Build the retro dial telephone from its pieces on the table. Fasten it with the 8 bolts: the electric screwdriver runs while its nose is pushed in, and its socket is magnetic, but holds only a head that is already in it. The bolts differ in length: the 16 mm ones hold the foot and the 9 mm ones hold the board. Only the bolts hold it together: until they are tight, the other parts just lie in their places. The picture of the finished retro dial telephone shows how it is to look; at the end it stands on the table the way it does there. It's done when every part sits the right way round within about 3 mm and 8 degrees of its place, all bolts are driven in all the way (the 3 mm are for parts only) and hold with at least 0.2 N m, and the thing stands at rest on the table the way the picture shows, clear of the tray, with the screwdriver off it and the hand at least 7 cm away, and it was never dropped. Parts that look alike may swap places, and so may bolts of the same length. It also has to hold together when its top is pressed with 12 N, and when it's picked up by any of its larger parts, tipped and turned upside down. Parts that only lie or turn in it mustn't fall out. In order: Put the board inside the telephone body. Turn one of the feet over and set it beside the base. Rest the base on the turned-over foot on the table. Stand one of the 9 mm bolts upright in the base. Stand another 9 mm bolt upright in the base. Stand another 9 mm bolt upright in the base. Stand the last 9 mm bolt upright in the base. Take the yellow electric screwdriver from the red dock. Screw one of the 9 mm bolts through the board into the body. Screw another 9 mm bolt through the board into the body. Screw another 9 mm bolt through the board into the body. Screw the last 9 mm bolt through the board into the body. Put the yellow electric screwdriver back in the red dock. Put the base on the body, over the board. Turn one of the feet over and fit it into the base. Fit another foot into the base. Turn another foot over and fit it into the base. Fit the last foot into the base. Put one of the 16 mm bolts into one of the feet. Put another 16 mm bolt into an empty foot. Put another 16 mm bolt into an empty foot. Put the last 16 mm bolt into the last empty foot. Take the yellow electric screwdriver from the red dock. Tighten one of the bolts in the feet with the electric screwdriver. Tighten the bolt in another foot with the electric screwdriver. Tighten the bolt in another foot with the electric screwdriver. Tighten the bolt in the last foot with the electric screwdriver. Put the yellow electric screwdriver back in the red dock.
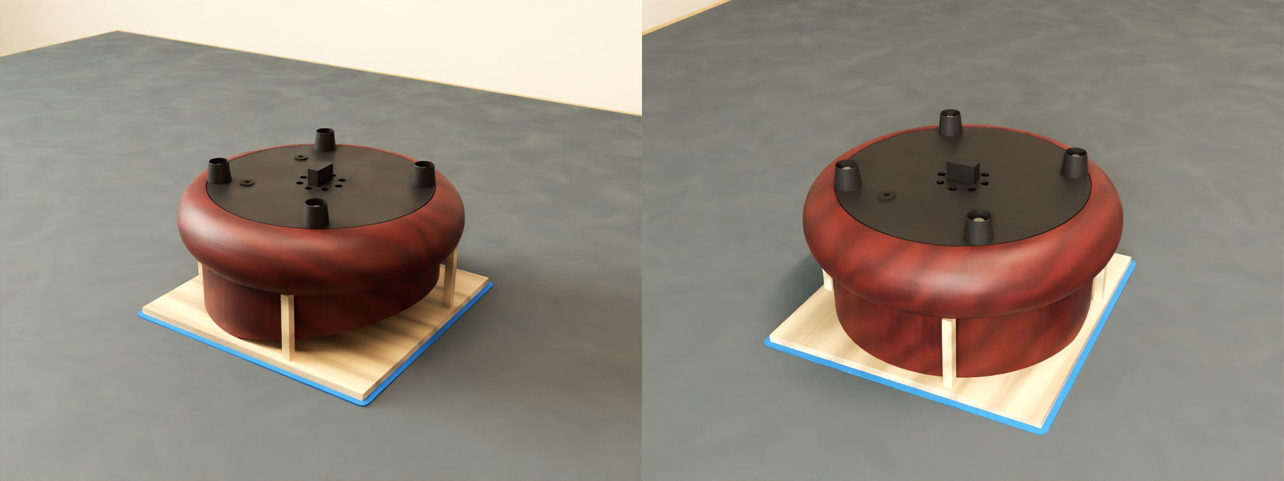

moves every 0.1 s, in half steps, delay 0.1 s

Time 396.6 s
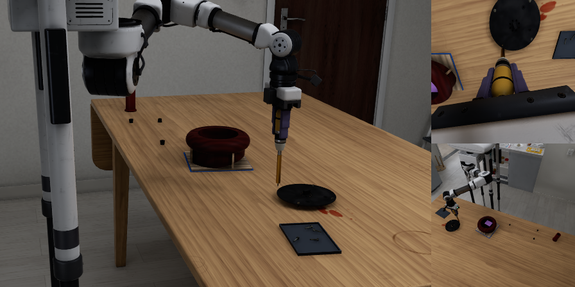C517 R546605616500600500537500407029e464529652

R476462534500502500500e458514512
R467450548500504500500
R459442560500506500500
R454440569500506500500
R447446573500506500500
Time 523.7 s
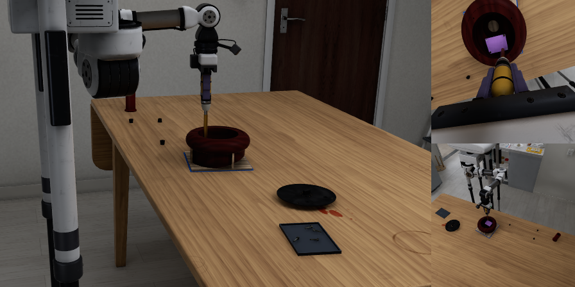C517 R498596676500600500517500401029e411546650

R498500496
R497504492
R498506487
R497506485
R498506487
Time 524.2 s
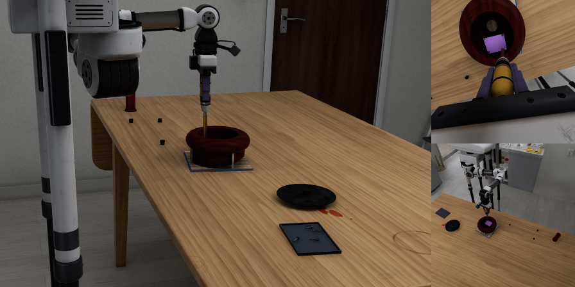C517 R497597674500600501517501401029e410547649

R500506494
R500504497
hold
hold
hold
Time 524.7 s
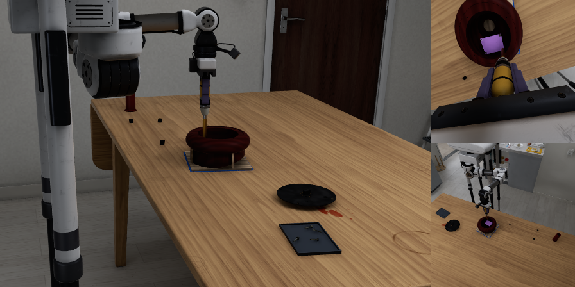C517 R497598673500600500517500401029e410547649

hold
hold
hold
hold
hold
R501498498
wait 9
R502500501
R502502501
R500504500
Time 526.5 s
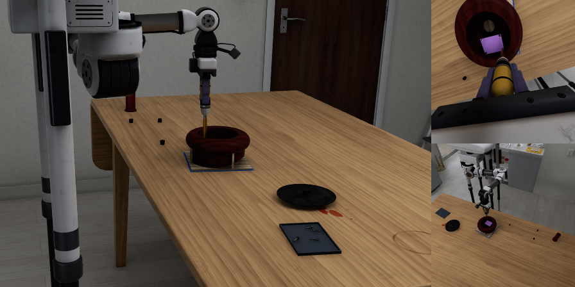C517 R497598673500600500517500401029e410547649

R500498500
hold
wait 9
R498496499
hold
hold
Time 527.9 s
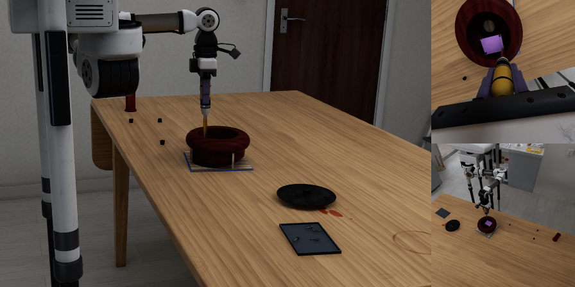C517 R497598673500600500517500401029e410547649

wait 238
R497498500
hold
R497498500
hold
hold
hold
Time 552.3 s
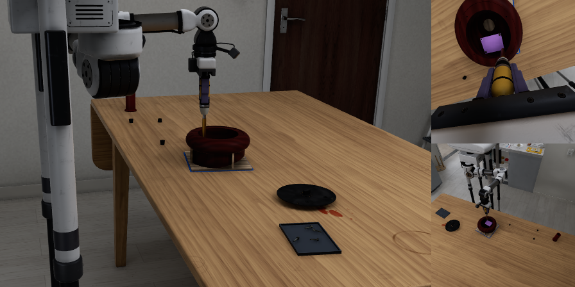C517 R497598673500600500517500401029e409547649

hold
hold
hold
hold
hold
R500500500
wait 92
R500500500
R500504500
R500506500
R500506500
R500504500
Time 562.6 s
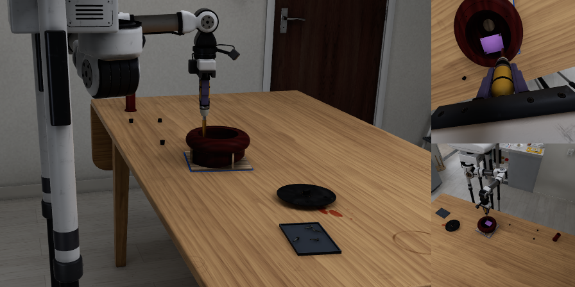C517 R497600673500600501517501401029e409548649

R500504500
R500498500
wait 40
R500500500
hold
R500502500
hold
R503500500
hold
R501502498
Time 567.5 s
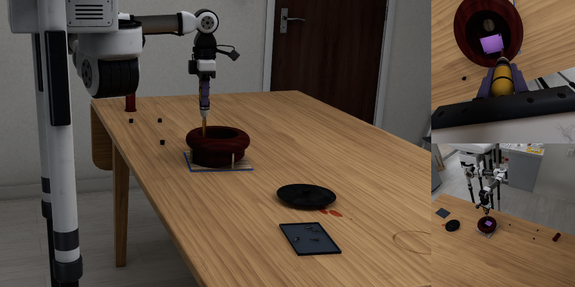C517 R497600673500600500517500401029e410548649

hold
R500500500
hold
hold
hold
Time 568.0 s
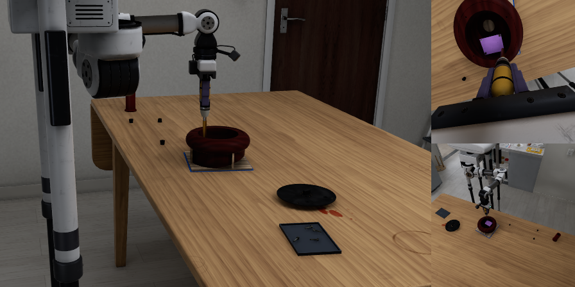C517 R497600673500600501517501401029e410548649

hold
hold
hold
Re498482496
hold
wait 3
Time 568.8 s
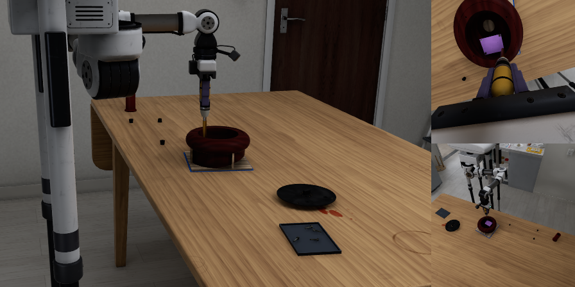C517 R497600673500600500517500401029e410545649

R499502502
R499504502
R499508502
hold
R500508500
hold
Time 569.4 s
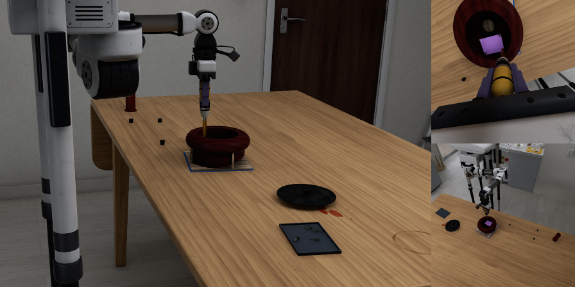C517 R497600673500600500517500401029e410546649

hold
hold
hold
hold
R500508500
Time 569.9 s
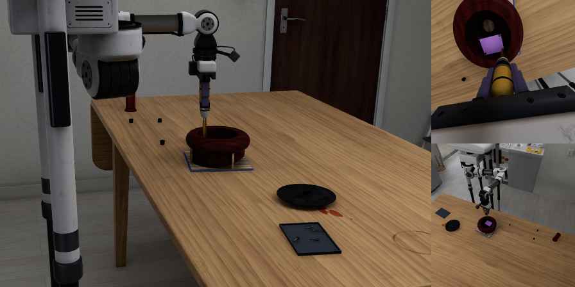C517 R497600673500600500517500401029e410546649

hold
hold
hold
hold
R499508502
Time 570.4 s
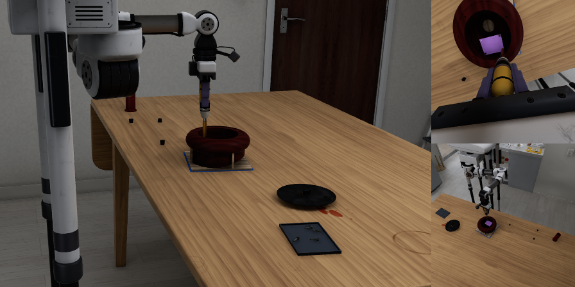C517 R497601673500600501517501401029e410546649

hold
hold
R502506501
hold
hold
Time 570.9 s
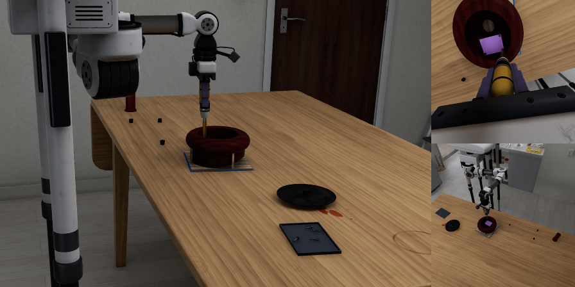C517 R497601673500600500517500401029e410546649

R500508500
hold
hold
hold
hold
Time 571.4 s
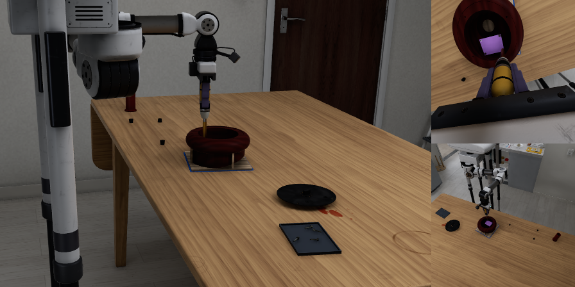C517 R497601673500600500517500401029e410546649

hold
R500508500
hold
hold
hold
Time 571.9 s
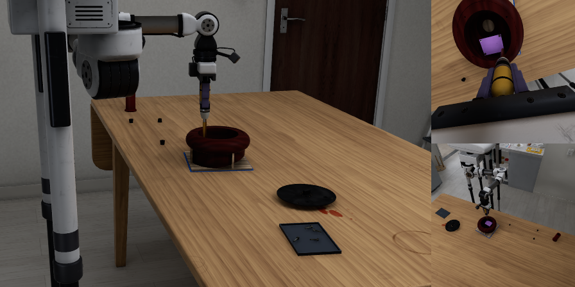C517 R497601673500600500517500402029e410546649

hold
hold
hold
R502508501
hold
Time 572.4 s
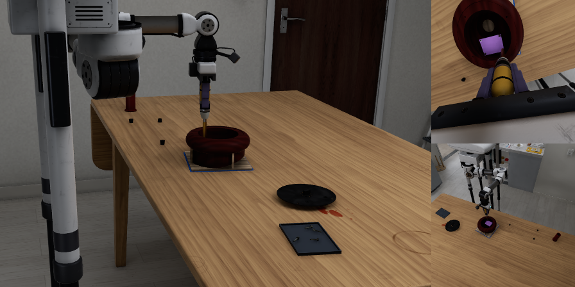C517 R497601673500600500517500401029e410546649

hold
R500508500
hold
hold
hold
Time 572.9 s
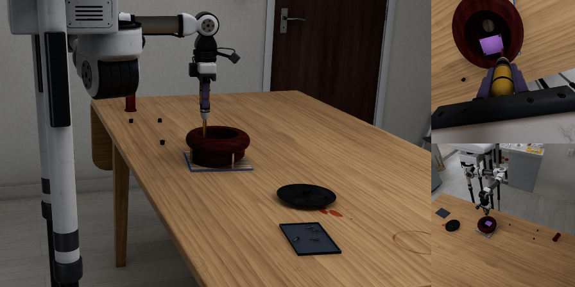C517 R497602673500600501517501401029e410546649

R500508500
hold
hold
hold
R500510500
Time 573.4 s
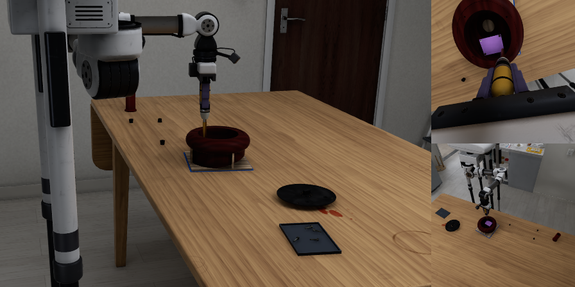C517 R497602673500600501517501401029e410546649

hold
hold
hold
hold
R499510502
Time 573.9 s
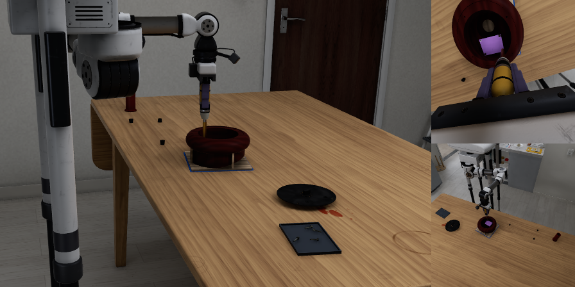C517 R497602673500600501517501401029e410546649

R502510501
hold
R500500500
hold
hold
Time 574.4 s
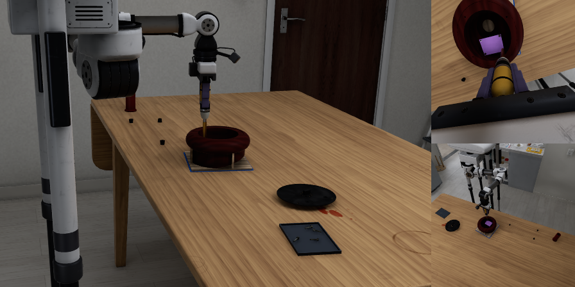C517 R497601673500600500517500401029e410546649

hold
hold
hold
hold
hold
